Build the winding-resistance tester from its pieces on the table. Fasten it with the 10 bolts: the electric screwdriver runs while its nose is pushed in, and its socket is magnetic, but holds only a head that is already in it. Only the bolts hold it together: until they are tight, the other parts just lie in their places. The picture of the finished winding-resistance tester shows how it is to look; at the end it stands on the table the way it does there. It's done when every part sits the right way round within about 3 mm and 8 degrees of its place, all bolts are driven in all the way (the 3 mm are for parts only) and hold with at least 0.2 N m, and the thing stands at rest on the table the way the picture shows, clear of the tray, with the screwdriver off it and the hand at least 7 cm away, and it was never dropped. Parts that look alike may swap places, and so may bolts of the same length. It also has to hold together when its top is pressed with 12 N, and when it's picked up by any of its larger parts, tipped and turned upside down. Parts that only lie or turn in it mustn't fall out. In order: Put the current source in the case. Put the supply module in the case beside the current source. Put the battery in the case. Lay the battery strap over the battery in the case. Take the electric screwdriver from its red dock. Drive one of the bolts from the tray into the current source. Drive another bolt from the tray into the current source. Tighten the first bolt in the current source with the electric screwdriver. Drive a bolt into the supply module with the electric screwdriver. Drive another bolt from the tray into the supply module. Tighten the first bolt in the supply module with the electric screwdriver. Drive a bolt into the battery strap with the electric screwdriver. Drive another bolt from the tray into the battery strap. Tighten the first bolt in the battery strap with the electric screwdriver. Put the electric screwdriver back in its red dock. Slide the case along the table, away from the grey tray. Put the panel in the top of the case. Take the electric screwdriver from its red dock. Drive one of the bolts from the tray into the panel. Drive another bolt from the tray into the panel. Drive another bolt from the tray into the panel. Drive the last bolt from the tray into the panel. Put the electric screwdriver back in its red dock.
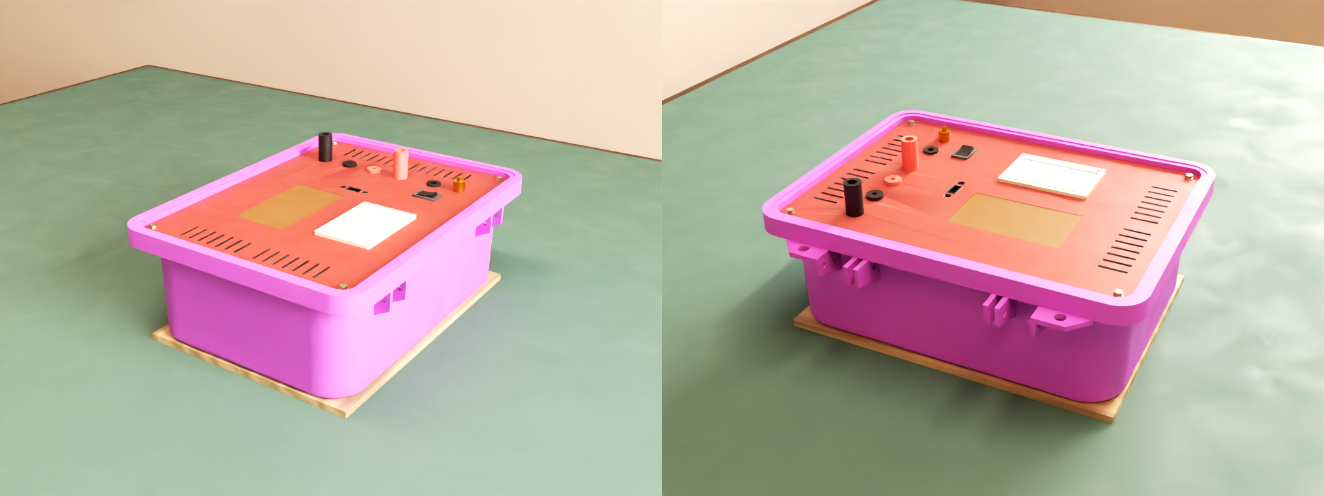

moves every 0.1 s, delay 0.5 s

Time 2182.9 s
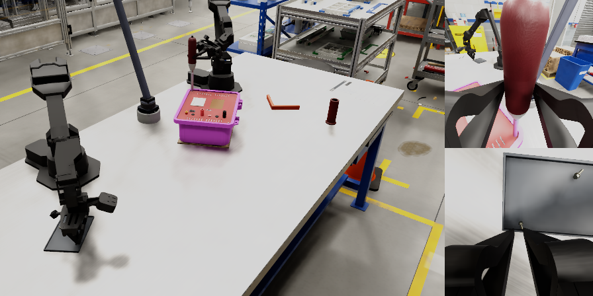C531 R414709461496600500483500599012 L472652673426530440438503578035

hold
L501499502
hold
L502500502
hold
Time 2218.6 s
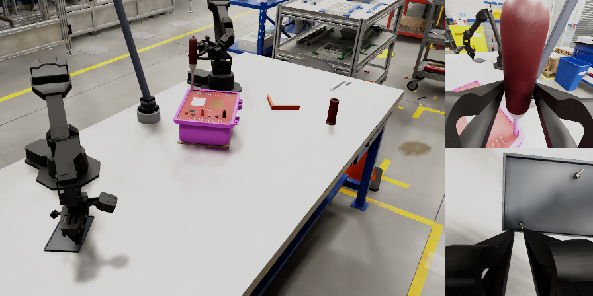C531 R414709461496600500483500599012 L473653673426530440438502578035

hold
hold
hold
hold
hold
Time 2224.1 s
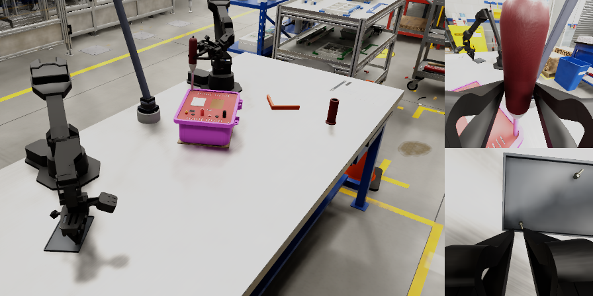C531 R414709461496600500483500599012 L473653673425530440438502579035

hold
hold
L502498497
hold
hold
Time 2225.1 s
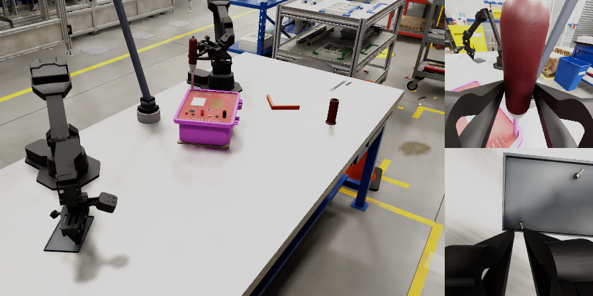C531 R414709461496600500483500599012 L473653673425530440438502579035

hold
hold
hold
hold
hold
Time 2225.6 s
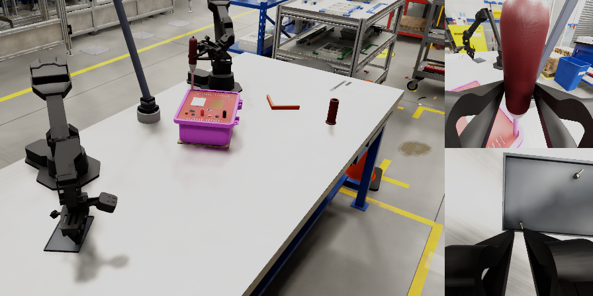C531 R414709461496600500483500599012 L473653673425530440438502579035

hold
hold
hold
hold
hold
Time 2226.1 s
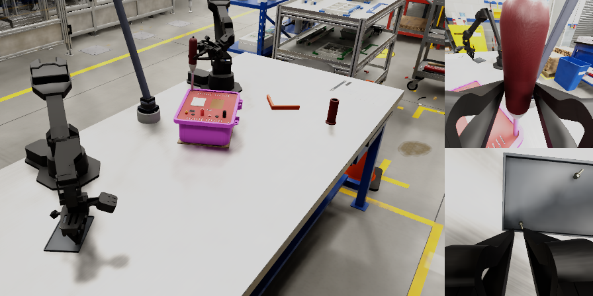C531 R414709461496600500483500599012 L473653673425530440438502579035

hold
hold
hold
hold
hold
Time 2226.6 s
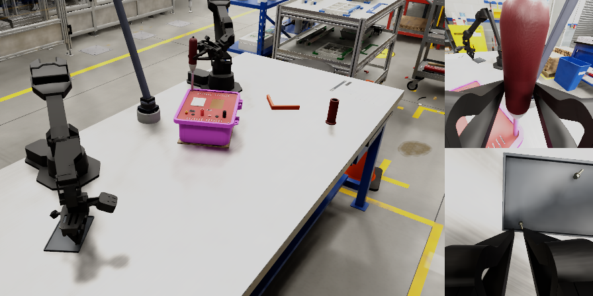C531 R414709461496600500483500599012 L473653673425530440438502579035

hold
hold
hold
hold
hold
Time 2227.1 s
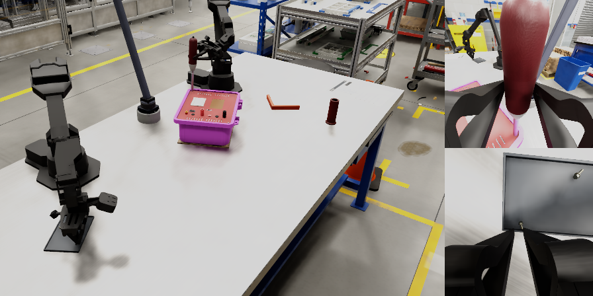C531 R414709461496600500483500599012 L473653673425530440438502579035

hold
hold
hold
hold
hold
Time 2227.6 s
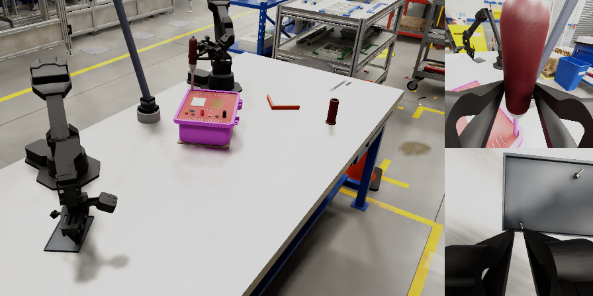C531 R414709461496600500483500599012 L473653673425530440438502579035

hold
hold
hold
hold
hold
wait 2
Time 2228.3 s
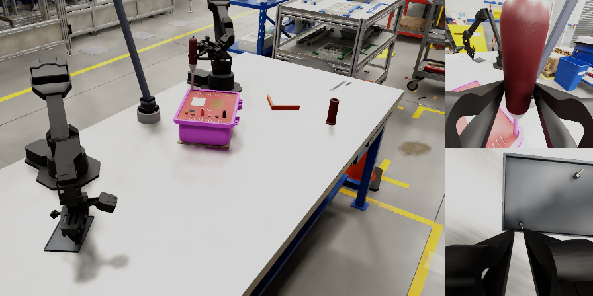C531 R414709461496600500483500599012 L473653673425530440438502579035

hold
hold
hold
hold
hold
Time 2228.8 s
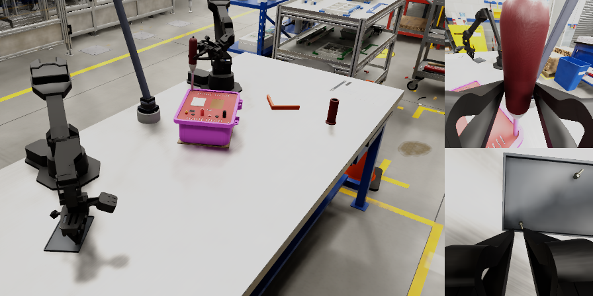C531 R414709461496600500483500599012 L473653673425530440438502579035

hold
hold
hold
hold
hold
hold
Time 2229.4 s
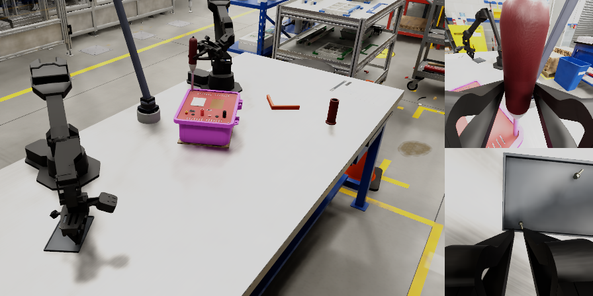C531 R414709461496600500483500599012 L473653673425530440438502579035

hold
hold
hold
hold
hold
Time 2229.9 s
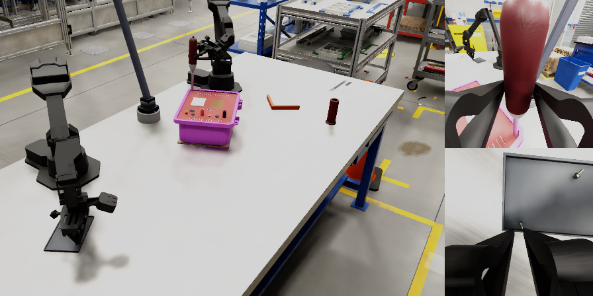C531 R414709461496600500483500599012 L473653673425530440438502579035

hold
hold
hold
hold
hold
hold
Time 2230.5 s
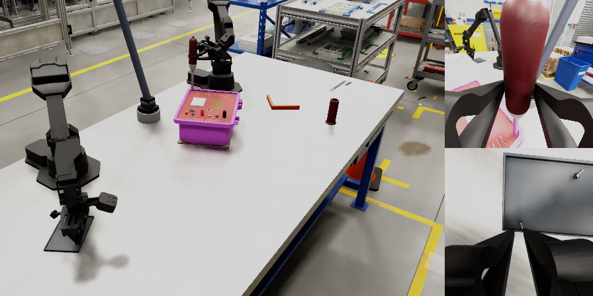C531 R414709461496600500483500599012 L473653673425530440438502579035

hold
hold
hold
hold
hold
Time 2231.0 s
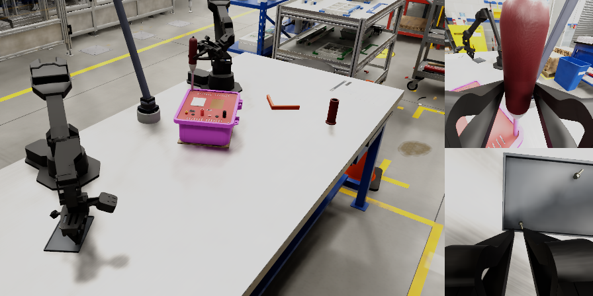C531 R414709461496600500483500599012 L473653673425530440438502579035

hold
hold
hold
hold
hold
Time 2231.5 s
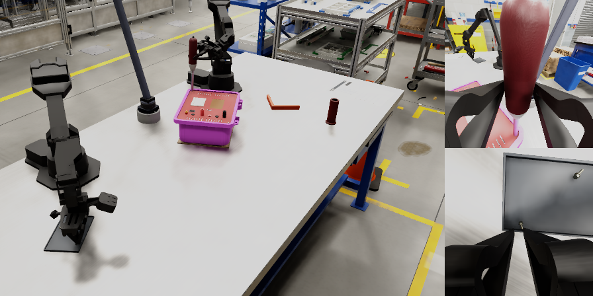C531 R414709461496600500483500599012 L473653673425530440438502579035

L502498498
L502499499
L501500499
hold
L501501500
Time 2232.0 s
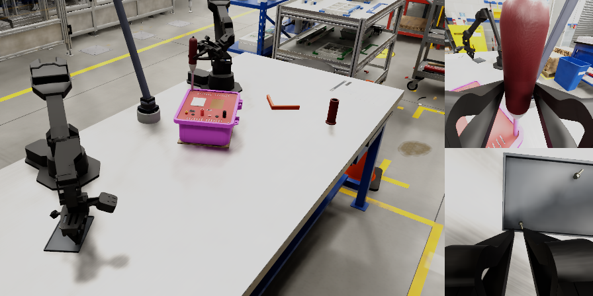C531 R414709461496600500483500599012 L473653673425530440438502579035

L501502501
L501503502
L501503503
hold
L501503502
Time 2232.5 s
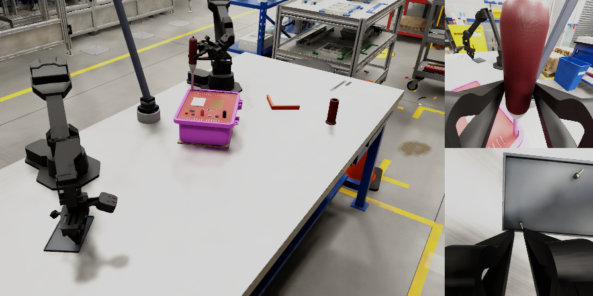C531 R414709461496600500483500599012 L473653673425530440438502579035

hold
hold
hold
hold
hold
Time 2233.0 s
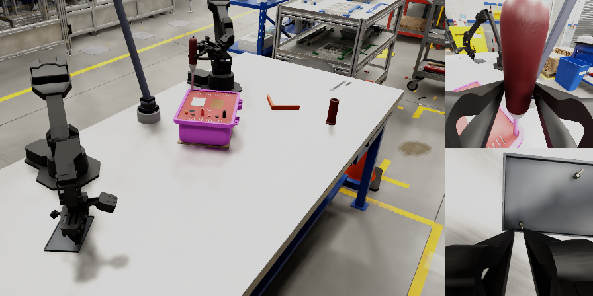C531 R414709461496600500483500599012 L473653674425529440438503578035

hold
hold
hold
hold
hold
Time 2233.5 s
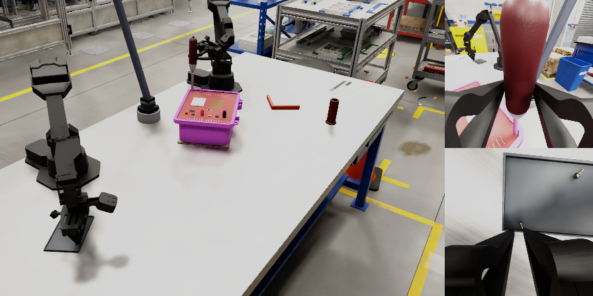C531 R414709461496600500483500599012 L473653674426529440438503578035

hold
hold
hold
hold
hold
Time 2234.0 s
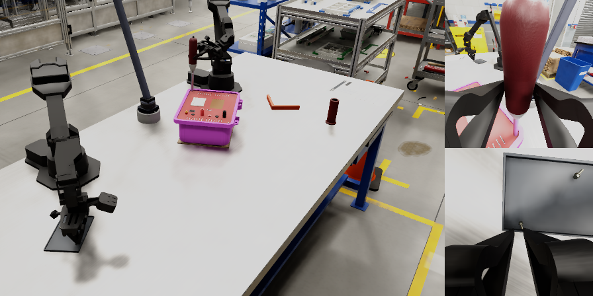C531 R414709461496600500483500599012 L473653674426529440438503578035

hold
hold
hold
hold
hold
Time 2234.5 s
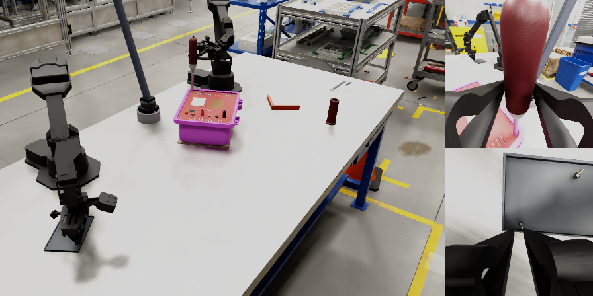C531 R414709461496600500483500599012 L473653674426529440438503578035

hold
hold
hold
hold
hold
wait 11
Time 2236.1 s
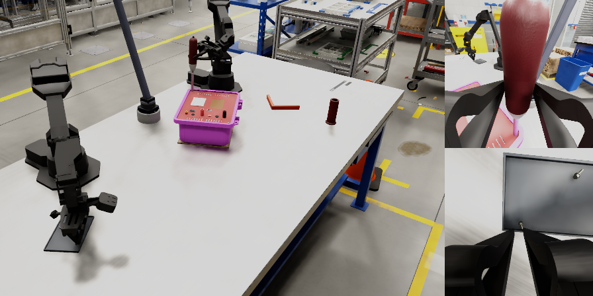C531 R414709461496600500483500599012 L473653674426529440438503578035

hold
hold
hold
hold
hold
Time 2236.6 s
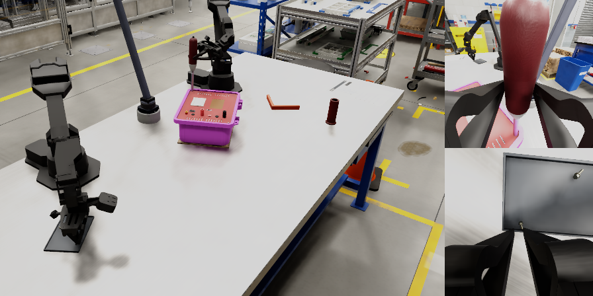C531 R414709461496600500483500599012 L473653674426529440438503578035

hold
hold
hold
hold
hold
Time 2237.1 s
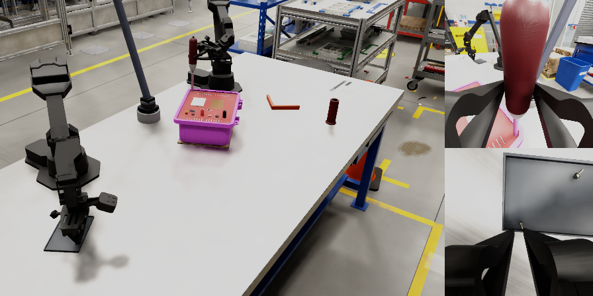C531 R414709461496600500483500599012 L473653674426529440438503578035

hold
hold
hold
hold
hold
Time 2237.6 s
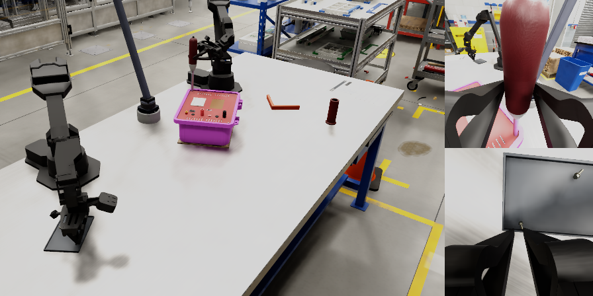C531 R414709461496600500483500599012 L473653674426529440438503578035

hold
hold
hold
hold
hold
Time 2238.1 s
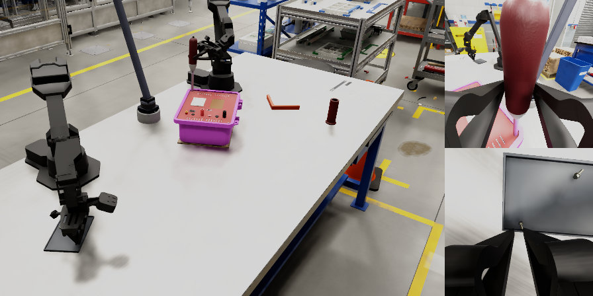C531 R414709461496600500483500599012 L473653674426529440438503578035

hold
hold
hold
hold
hold
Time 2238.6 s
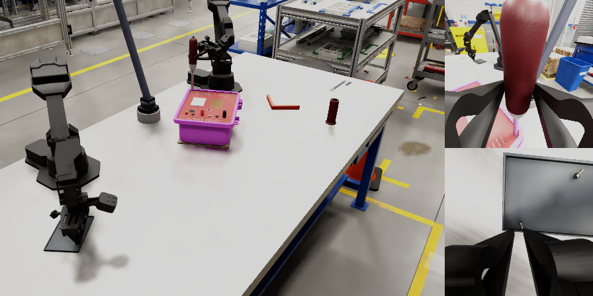C531 R414709461496600500483500599012 L473653674426529440438503578035

hold
hold
hold
hold
hold
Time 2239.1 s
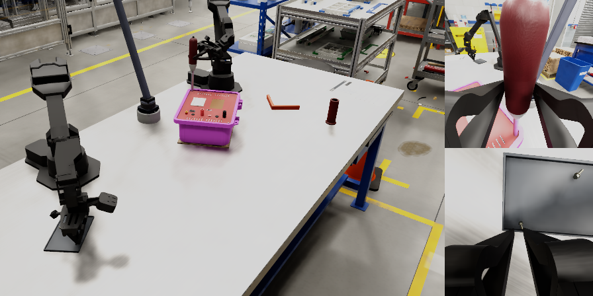C531 R414709461496600500483500599012 L473653674426529440438503578035

hold
hold
hold
L501503501
hold
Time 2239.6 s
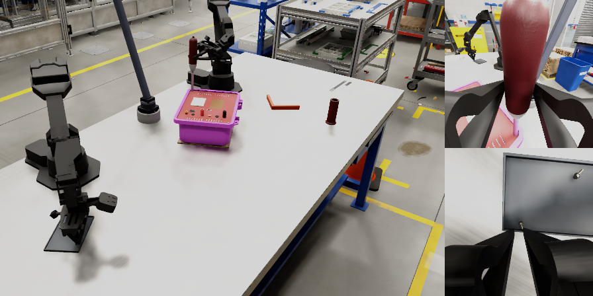C531 R414709461496600500483500599012 L473653674426529440438503578035

L501504501
hold
hold
L502505501
hold
